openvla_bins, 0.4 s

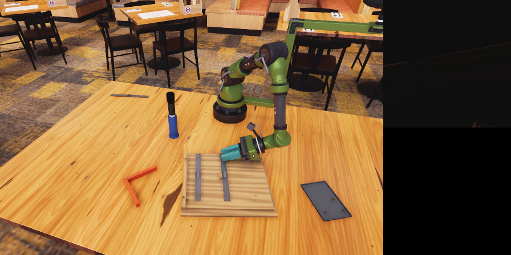R 131 107 987, -92 29 25, -3 60 -80, 22. Camera 720, -2 -80 -60

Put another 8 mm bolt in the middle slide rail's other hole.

133 121 118 131 132 123 60
